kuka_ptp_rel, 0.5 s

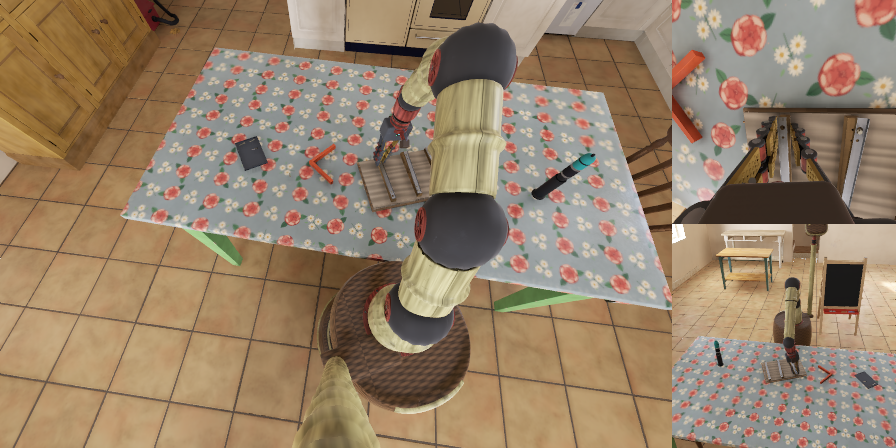R joints 24 24 35 82 15 44 -30, 585 -196 806, 2 18 -98, -8 -98 -18, 19. Torso joints 155. Base. Camera 34 169 1623, 38 -13 -92, -31 -95 0

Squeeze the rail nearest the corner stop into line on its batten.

GRIP(9.8)
